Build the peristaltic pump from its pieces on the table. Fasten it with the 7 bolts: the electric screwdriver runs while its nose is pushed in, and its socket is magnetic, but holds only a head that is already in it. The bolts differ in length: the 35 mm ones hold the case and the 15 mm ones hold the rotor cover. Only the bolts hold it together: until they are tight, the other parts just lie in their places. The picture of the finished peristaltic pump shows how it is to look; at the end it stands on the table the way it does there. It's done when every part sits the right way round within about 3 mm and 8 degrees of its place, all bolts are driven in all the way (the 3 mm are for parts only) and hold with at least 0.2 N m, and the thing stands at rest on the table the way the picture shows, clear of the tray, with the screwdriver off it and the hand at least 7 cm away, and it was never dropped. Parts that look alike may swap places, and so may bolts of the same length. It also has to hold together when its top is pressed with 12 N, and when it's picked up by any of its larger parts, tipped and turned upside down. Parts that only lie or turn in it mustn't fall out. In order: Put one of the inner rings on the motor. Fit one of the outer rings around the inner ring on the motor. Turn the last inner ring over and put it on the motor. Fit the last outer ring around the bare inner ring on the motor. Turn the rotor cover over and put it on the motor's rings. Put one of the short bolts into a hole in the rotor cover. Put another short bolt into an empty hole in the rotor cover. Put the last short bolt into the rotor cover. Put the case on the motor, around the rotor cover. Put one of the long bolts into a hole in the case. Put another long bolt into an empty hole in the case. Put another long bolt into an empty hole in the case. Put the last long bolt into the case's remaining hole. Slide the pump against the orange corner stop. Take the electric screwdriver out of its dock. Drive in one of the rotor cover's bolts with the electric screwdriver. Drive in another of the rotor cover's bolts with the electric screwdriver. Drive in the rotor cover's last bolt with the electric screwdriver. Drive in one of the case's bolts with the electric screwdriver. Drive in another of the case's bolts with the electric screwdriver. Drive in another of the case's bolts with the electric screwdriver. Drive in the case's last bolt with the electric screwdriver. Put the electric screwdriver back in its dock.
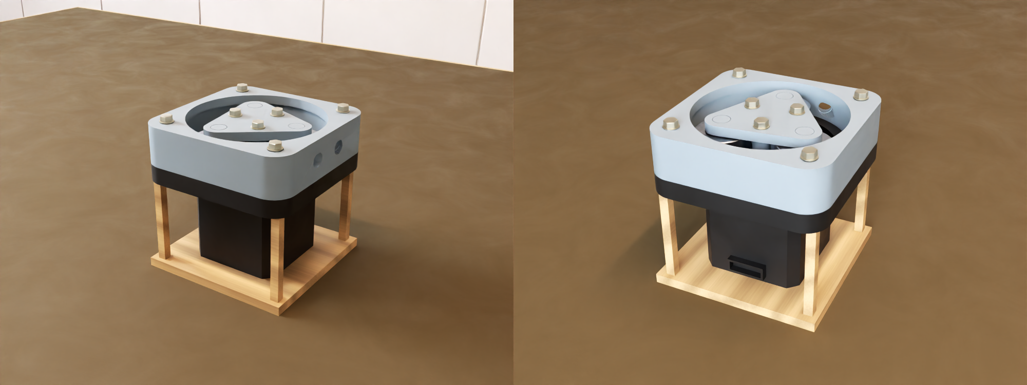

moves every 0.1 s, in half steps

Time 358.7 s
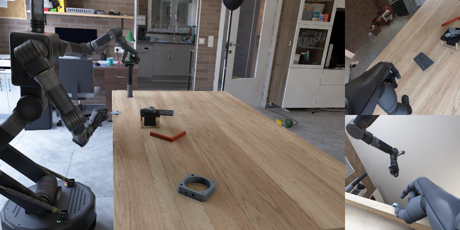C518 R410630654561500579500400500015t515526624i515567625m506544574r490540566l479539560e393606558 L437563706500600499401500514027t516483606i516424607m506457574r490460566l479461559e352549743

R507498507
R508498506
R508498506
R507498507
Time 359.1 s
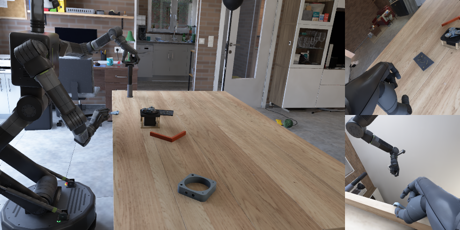C518 R411630656561500579500400500015t515526624i515567625m506544574r490540566l479539560e394606559 L437563706500600499401500514027t516483606i516424607m506457574r490460566l479461559e352549743

R505498506
R505498506
R505498506
R505498506
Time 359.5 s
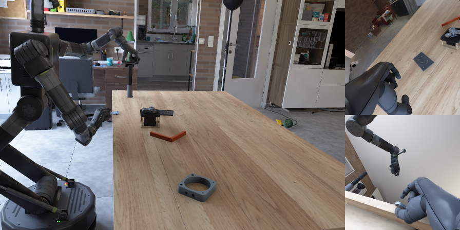C518 R413630657561500579500400500015t515526624i515567625m506544574r490540566l479539560e394606561 L437563706500600499401500514027t516483606i516424607m506457574r490460566l479461559e352549743

hold
R502498501
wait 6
Rt500506500i500496500
hold
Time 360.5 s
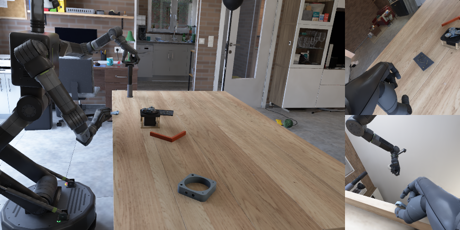C518 R413630658561500579500400500013t515527625i515566625m506544574r490540566l479539560e394606561 L437563706500600499401500514027t516483606i516424607m506457574r490460566l479461559e352549743

Rt500506500i500496500
Rt500505500i500496500
Rt500504500i500496500
Rt500505500i500495500
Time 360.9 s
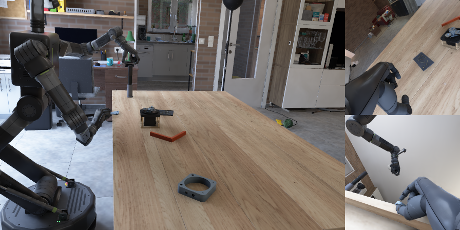C518 R413630658561500579500400500003t515534625i516561625m506544574r490540566l479539560e394606561 L437563706500600499401500514027t516483606i516424607m506457574r490460566l479461559e352549743

Rt500505500i501495500
Rt500505500i501495500
Rt500505500i501495500
Rt500505500i500495500
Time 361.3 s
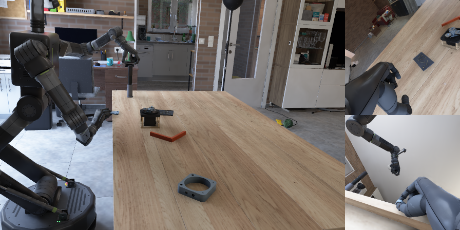C518 R413630658561500579500400500000t515539625i517556626m506544574r490540566l479539560e394606561 L437563706500600499401500514027t516483606i516424607m506457574r490460566l479461559e352549743

Rt500502500i500497500
Rt500506498i500495498m500500499r500500499l500500499
Rt501510496i502491496m500500497r500500497l500500497
Rl501500497
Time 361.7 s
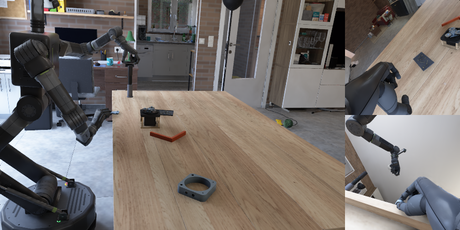C518 R413630658561500579500400500000t515541625i516554626m506544573r490540565l479539559e394606561 L437563706500600499401500514027t516483606i516424607m506457574r490460566l479461559e352549743

R500498500t501510497i502491497m500500497r500500497
Ri501491497m500500497r500500497l501500497
Rm500500497
Rm500500497r500500497l500500498
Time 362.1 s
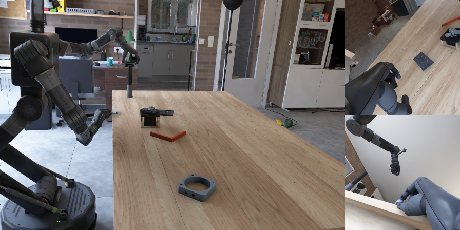C518 R413630658561500579500400500000t515541625i516554625m506544569r490540561l480539555e394606562 L437563706500600499401500514027t516483606i516424607m506457574r490460566l479461559e352549743

Rm500500497r500501497l500500498
Rm500500497
Rm500500497r500501498l500501498
Rm500500497r500501498
Rm500501498
Rm500501498r500501499l500501499
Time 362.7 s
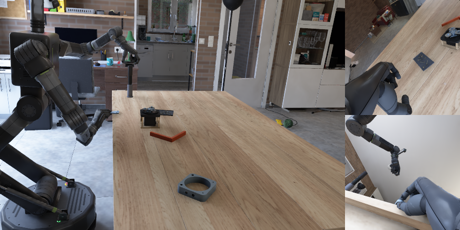C518 R413630658561500579500400500000t515541625i516554625m506545563r490542557l479540551e394606562 L437563706500600499401500514027t516483606i516424607m506457574r490460566l479461559e352549743

hold
Rr499501499
Rl499501500
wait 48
Rt501510496
Lt501502505i500496507m500500506
Lt502509513i502486515m499494524
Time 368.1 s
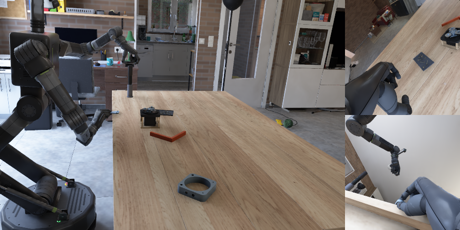C518 R413630658561500579500400500000t515542624i516554625m506545563r489543556l478542551e394606562 L437563706500600499401500514029t517483607i516423609m506457575r490460566l479461559e352549743

Lt499519516i503476515m499470544
Lt499524511i506480509m500446542
Lt498520504i506487502m501450525
Lt500510500m502467506
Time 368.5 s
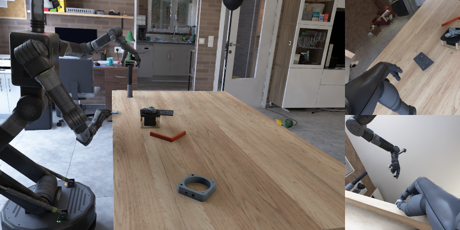C518 R413630658561500579500400500000t515542624i516554625m506545563r489543556l478542551e394606562 L437563706500600499401500514091t516508624i522396625m505409625r490460566l479461559e352549743

Lt499504499m501484500
hold
Lm500497500
Rt502509497
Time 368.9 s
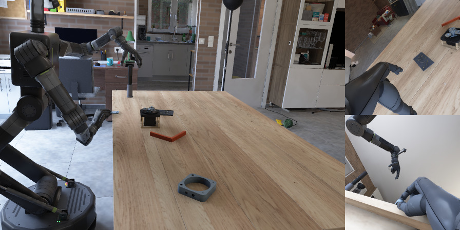C518 R413630658561500579500400500000t515542624i516554625m506545563r489543556l478542551e394606562 L437563706500600499401500514096t515512623i523395624m506394625r490460566l479461559e352549743

hold
hold
hold
hold
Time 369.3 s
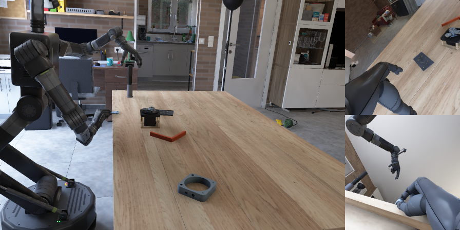C518 R413630658561500579500400500000t515542624i516554625m506545563r489543556l478542551e394606562 L437563706500600499401500514096t515512623i523395624m506394625r490460566l479461559e352549743

hold
hold
hold
hold
hold
Rt501509497
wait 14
R499496497
R501494498e510496500
R501490498
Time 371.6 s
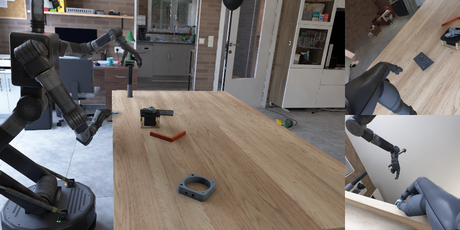C518 R413629658561500579500400500000t515542624i516554625m506545563r489543556l478542551e394606562 L437563706500600499401500514096t515512623i523395624m506394625r490460566l479461559e352549743

R501484498
R503474499
R509466501
R518458503
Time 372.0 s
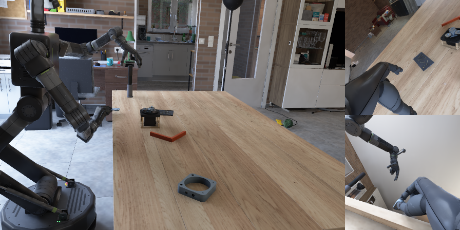C518 R414625658561500579500400500000t515542624i516554625m506545563r489543556l478542551e397604560 L437563706500600499401500514096t515512623i523395624m506394625r490460566l479461559e352549743

R527452504501500503500 Lt500492502i500503501m500503500
R537444503502500508500 L499498497500504500500t500490502i500508501m500508500
R545442502503502514500 L502498494501508498500t500491501i500511501m500512500
R559434499504506519500t500509497 L501498491502514494500t500495500i500510500m500511500
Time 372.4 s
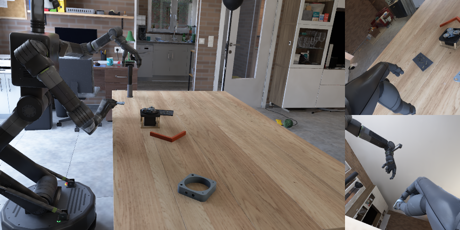C518 R423613659562504578508400499000t515542624i516554625m506545563r489543556l478542551e403600555 L438563706501600499402501517083t516502625i523405626m506404625r490460566l479461559e352549743

R567428498505508525500e533470477 L504498488503520492500t500496500i501503500m500505500
R571426496506508531500 L503500485504526491500t500498500m499500500
R572424494505508535500t501509497 L504500483504530488500t500492501i500502500m500503500r500500499
R572426494505508538500 L504500483505534486500t500483500i499508500m500508499r500500497l500500498
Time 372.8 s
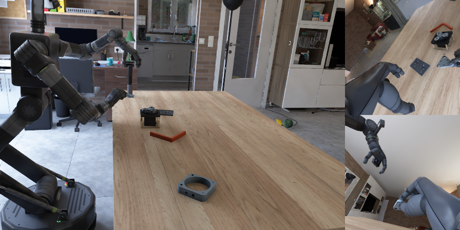C518 R437600658564514575527404495000t515542624i516554625m506545563r489543556l478542551e409594550 L439564704507600501406507533077t515499625i524407626m506407625r490460566l479461559e351550744

R568430493507510536500e522474489 L506498485505536486500t501475499i499513500m500513499l500500497
R566438492507510536500 L507498483503536485500t500505499i500499499m500498500r500500501l500500501
R563446493505510538500 L507498483503536485500i501494500
R559454492505510538500 L507502483505536486500t499516500
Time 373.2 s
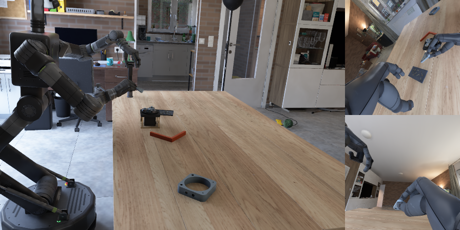C518 R452587657563530572554417487000t515542624i516554625m506545563r489543556l478542551e413589548 L441564700519598500421516559070t515495625i524410626m506409625r490460566l479461559e350552743

R556456493505510538500e519480508 L507500483505538486500m500498500
R553460493505510538500 L507500483503538485500
R551464494505510538500 L506500485502536487500
R545470495505510538500t502509497 L505500482505536486500
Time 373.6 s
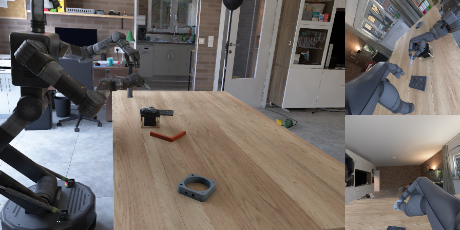C518 R464580655558543569573435479000t515542624i516553625m506545563r489543556l478542551e417585549 L444564697528596495441521578075t515498625i524408626m506409625r490460566l479461560e352555742

R541474494505510538500e518476520 L505500482505538486500
R537476496505510538500 L508502481505538486500
R534478497505510538500 L509502484505536486500
R531482497505510538500 L510500482505536486500
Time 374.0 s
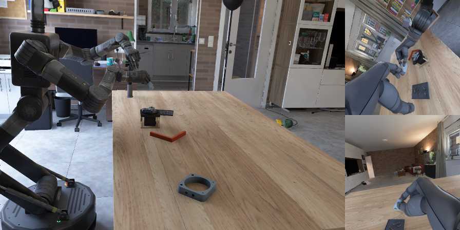C518 R471576655549554568586458471000t515542624i516553625m506545563r489543556l478542551e420581553 L446565693536593490467523591075t515498625i524408626m506409625r490460566l479461560e356558740

R528484498504510539500e515476527 L509500484505538486500
R524488497504510539500 L509500484505538486500
R519490496505510538500 L507500483505536486500
R516492499505510538500 L507500483505536486500
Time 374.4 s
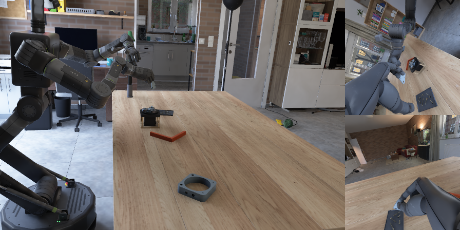C518 R476575655538564567592485463000t515542624i516553625m506545563r489543556l478542551e423577558 L448565690542589482495523597075t515498625i524408626m506409625r490460566l479461560e362560737

R514492500505510538500e510480531 L507500483503536485500
R512494501505510538500 L507498483503536485500
R507494500505510538500 L509498484505536486500
R503496502505510538500 L509500484506536487500
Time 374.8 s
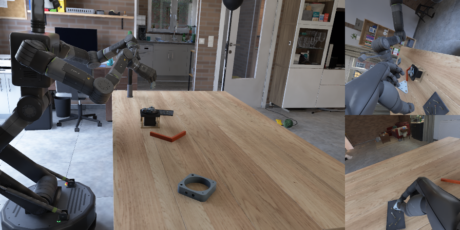C518 R478574655524569568589512457000t515542624i516553625m506545563r489543556l478542551e424574565 L450565686545585472523519595075t515498625i524408626m506409625r490460566l479461560e368561733

R501496506505510538500 L507500483505538486500e535492481
R498496506505510538500 L507498483505536486500
R495496504505510538500 L509500484505536486500
R492498504505510538500e506474526 L510500482505536486500
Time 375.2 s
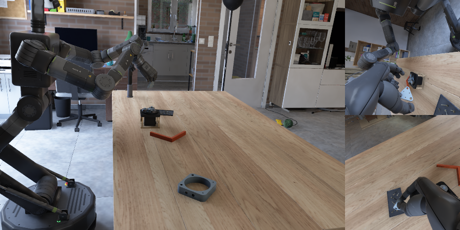C518 R477574657511570570581535452000t515542624i516553625m506545563r489543556l478542551e425570572 L452565683545582464545514588075t515498625i524408626m506409625r490460566l479461560e376560729

R493498507505510538500e513462516 L510500482505536486500
R490498508505510538500e518454510 L510500482505536486500
R487498508505508538500e517454507 L509502484504536488500
R486498510505508538500e512458511 L510504482505532489500
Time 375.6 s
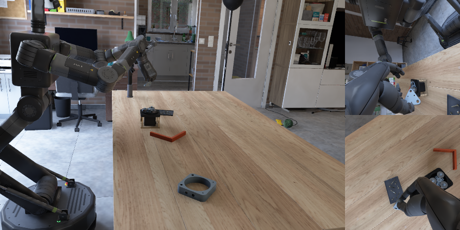C518 R474575659495568573562559449000t515542624i516553625m506545563r489543556l478542551e428562574 L454566679542578453570506571075t515498625i524408626m506409625r490460566l479461560e383558723

R485500511505510538500e507464515 L512510479504526491500e526482479
R484504513506508533500e504472515 L514520476503520492500
R486508510505506528500 L517524475502514494500e519490484
R491510506504506522500 L514526476
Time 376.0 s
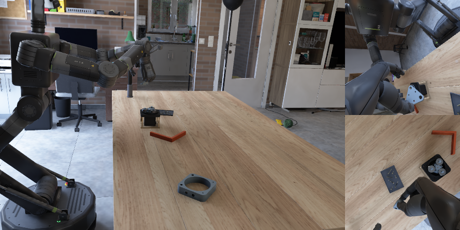C518 R471576662486563576546573449000t515542624i516553625m506545563r489543556l478542551e429557577 L457570675539577449579501562075t515498625i524408626m506409625r490460566l479461560e388555719

R492510504503504517500 L513522477501502498500
R493510503500502510500 L510518482
R496510499 L505512489
hold
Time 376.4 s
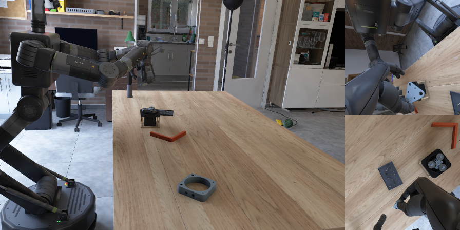C518 R470579663482561577538577449000t515542624i516553625m506545563r489543556l478542551e428557579 L459574672539576449579500561075t515498625i524408626m506409625r490460566l479461560e390556717

hold
hold
L499498497
R499498497502500501500
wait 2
